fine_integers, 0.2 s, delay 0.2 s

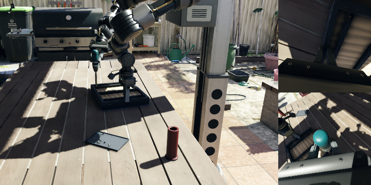R 545 -54 198, 24 74 -63, 95 -31 0, 36. L 383 166 46, 0 0 -100, 25 -97 0, 13. Base. Camera 453 1439 543, -10 -93 -34, -99 10 2
54525,-5367,19831,-19843,-14454,-9503,3588,38336,16602,4570,31146,3976,-36,1343,0,0,0

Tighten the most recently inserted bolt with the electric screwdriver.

54488,-5343,18832,-19843,-14487,-9565,39,38349,16596,4741,31156,4003,-39,0,1,4,-1
